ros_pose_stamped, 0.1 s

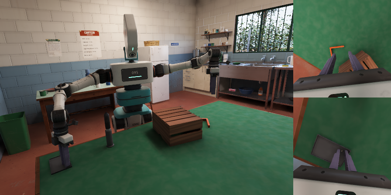R 519 -503 19, 3 -5 -100, 83 56 0, 19. L 459 460 268, 0 0 -100, 86 -50 0, 53. Base. Camera 1371 -314 555, -92 30 -26, 32 95 -5
right_pose: {position: {x: 0.5190, y: -0.5028, z: 0.0190}, orientation: {x: 0.469, y: 0.883, z: -0.014, w: 0.023}}
right_gripper: {position: 0.0190}
left_pose: {position: {x: 0.4595, y: 0.4602, z: 0.2683}, orientation: {x: 0.867, y: 0.499, z: 0.000, w: 0.000}}
left_gripper: {position: 0.0526}
base: {forward: 0.0000, left: 0.0000, turn_left: 0.000}

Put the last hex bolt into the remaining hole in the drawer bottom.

right_pose: {position: {x: 0.5192, y: -0.5028, z: 0.0156}, orientation: {x: 0.469, y: 0.883, z: -0.014, w: 0.024}}
left_pose: {position: {x: 0.4594, y: 0.4602, z: 0.2686}, orientation: {x: 0.867, y: 0.499, z: 0.000, w: 0.000}}
